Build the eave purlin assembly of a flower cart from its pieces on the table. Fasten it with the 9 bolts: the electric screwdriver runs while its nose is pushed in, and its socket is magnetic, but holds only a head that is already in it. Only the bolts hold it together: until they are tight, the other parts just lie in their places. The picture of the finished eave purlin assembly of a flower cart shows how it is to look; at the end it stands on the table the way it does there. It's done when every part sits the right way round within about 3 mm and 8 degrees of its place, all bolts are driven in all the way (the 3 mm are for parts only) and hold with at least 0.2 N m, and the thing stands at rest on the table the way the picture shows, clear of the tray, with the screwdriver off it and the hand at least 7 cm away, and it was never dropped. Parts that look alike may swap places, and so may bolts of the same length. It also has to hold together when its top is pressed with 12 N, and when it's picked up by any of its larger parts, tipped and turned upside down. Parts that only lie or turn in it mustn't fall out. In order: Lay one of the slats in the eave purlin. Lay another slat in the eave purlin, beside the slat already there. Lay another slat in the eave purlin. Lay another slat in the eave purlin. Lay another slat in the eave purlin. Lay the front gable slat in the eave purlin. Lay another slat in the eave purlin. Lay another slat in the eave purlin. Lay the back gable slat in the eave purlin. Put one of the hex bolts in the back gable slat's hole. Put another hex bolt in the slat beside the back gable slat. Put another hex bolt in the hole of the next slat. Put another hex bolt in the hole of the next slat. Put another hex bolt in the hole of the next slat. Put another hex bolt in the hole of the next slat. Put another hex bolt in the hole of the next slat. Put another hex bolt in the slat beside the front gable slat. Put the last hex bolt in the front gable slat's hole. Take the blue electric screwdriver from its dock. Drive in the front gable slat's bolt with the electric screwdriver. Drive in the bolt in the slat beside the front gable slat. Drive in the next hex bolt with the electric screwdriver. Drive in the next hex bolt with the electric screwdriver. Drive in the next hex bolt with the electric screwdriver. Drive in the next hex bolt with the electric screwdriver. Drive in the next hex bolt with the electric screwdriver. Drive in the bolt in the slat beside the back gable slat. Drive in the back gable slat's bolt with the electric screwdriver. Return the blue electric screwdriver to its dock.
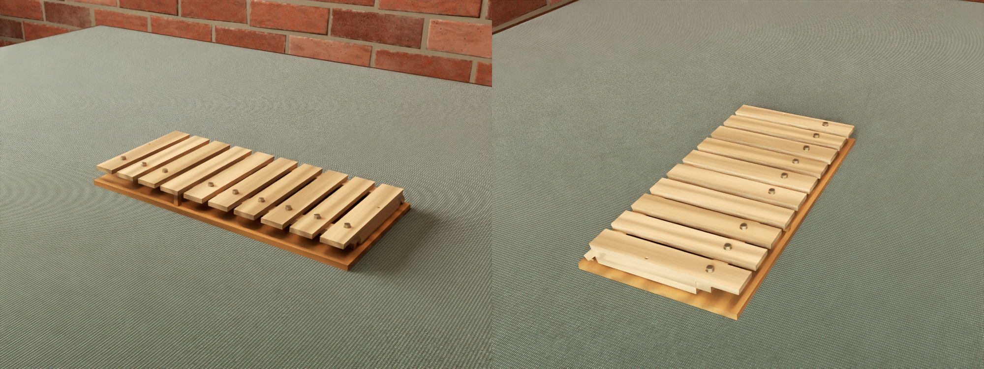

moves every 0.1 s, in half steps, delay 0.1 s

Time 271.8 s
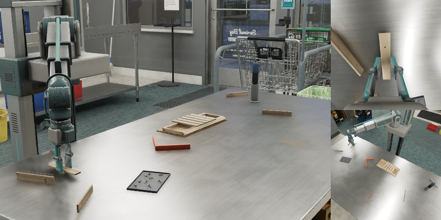C514 R414637607500600500562500579023e408575629

R581468595
R586472602499500502500
R587476605497500501500
R588480607496500503500
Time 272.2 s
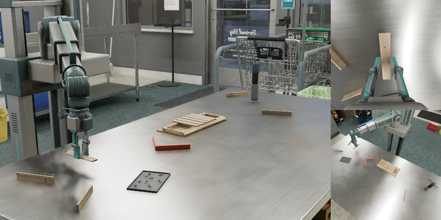C514 R426632622498600498562502579023e418570644

R590484608
R589488610499502502500
R587492609499502502500
R587494609
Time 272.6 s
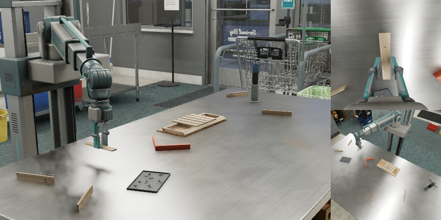C514 R441629639497600497562505578023e431567661

R589496610497500501500
R590496608
R588496607497500501500
R588496607
